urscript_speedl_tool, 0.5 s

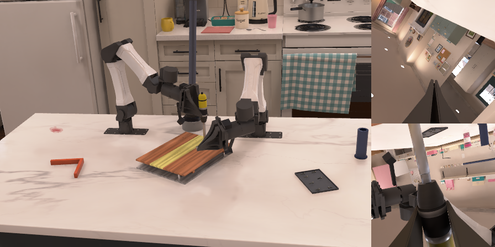R 25 705 1817, 78 17 -60, 61 -2 79, 32. L 6 727 1540, -95 13 -28, 31 40 -86, 1. Camera 1634, -2 38 93, 100 6 0

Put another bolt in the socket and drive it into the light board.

speedl(in_tool([0.000, 0.000, 0.000, 0.00, 0.00, 0.00]), a=5) # right
rq_move(162) # right
speedl(in_tool([0.018, -0.091, 0.017, 0.34, -0.02, 0.41]), a=5) # left
rq_move(255) # left
